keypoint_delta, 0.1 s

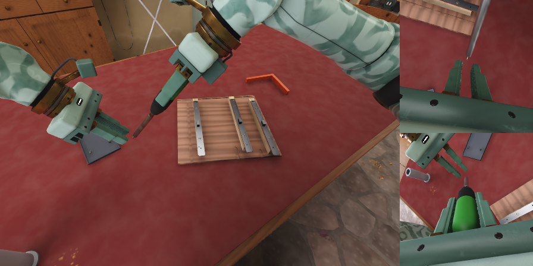R -61 205 266, -65 76 -8, 25 31 92, 30. L -179 306 250, 56 83 8, 14 0 -99, 16. Base. Head -8 50. Camera 1204, 0 77 64, 100 0 0

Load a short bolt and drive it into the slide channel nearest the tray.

R506489500507508511504502492 L496485505502499513505500481 B500500500 E501500
